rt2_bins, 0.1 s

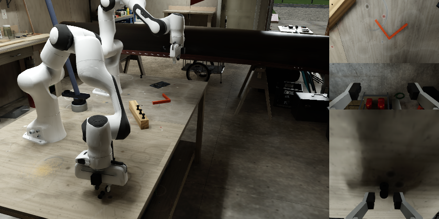R 537 -693 798, 0 -5 -100, 100 6 0, 31. L 570 283 1072, 0 0 -100, 0 100 0, 80. Camera 1007 -1458 1511, -26 88 -40, 96 29 2

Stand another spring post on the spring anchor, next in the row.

0 128 128 126 128 128 128 155 128 128 128 128 128 128 0
